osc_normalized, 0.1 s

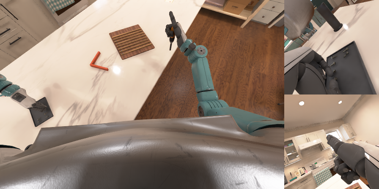R 612 -130 221, 24 97 -10, 89 -18 41, 0, tips 67 94 79, 22 38 61, 5 35 57. L 311 561 3, -7 -10 -99, 58 80 -12, 2, tips 17 -34 106, 18 -60 108, 6 -44 74. Base. Head -4 68. Camera 136 -4 549, 37 -3 -93, -7 -100 0

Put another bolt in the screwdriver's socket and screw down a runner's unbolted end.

[0.000, 0.000, 0.000, 0.000, 0.000, 0.000, 1.00, 0.000, 0.000, 0.000, 0.000, 0.000, 0.000, 0.000, 0.000, 0.000, -0.001, 0.003, -0.006, 0.000, 0.000, 0.000, 0.94, 0.000, 0.000, 0.000, 0.000, 0.000, 0.000, 0.000, 0.000, 0.000, 0.000, 0.000, 0.000, 0.000, 0.000]
